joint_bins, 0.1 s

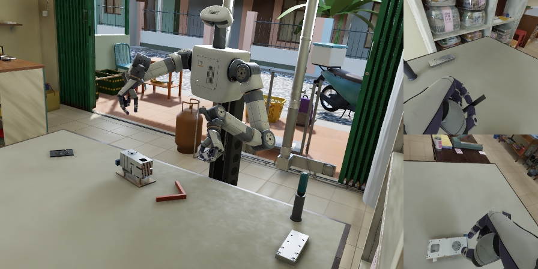R joints 70 14 -58 91 46 -105 93, 595 -5 322, -12 33 -94, 84 -46 -27, 10, tips 15 29 125, 15 64 125, 6 44 75, -10 40 66, -21 39 60. L joints 2 28 -2 125 -5 -95 106, 501 370 191, 57 -16 -81, -10 -99 13, 0, tips 18 -38 106, 19 -58 108, 6 -44 64, -10 -42 57, -22 -42 51. Torso joints 760. Base. Camera 1477 1259 778, -69 -64 -34, -70 71 9

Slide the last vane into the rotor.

127 127 126 128 126 127 131 26 128 128 128 128 128 128 128 128 128 128 128 128 128 128 128 129 122 119 130 119 133 131 0 128 128 128 128 128 128 128 128 128 128 128 128 128 128 128 128 128 128 128
